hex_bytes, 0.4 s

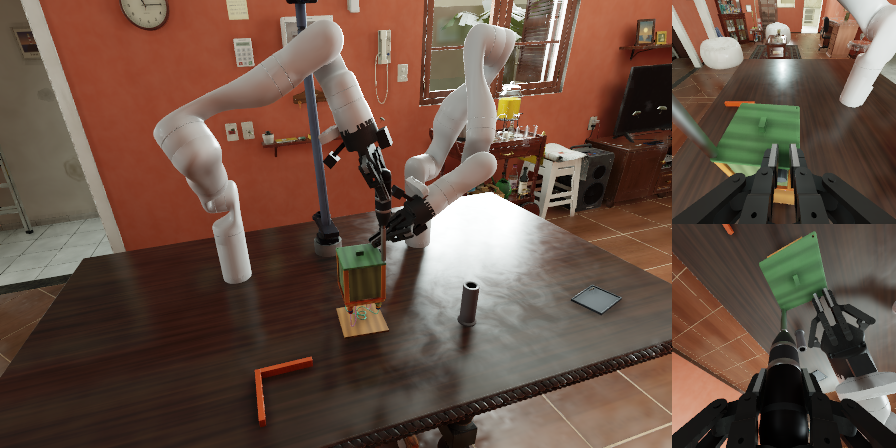R 87 273 738, 37 93 -9, 25 0 97, 36. L 88 438 820, -84 49 -23, -27 0 96, 12. Camera 665, -2 43 90, 100 5 0

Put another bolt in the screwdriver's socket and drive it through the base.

80E80881D800800800FFF800800800800800800DC0
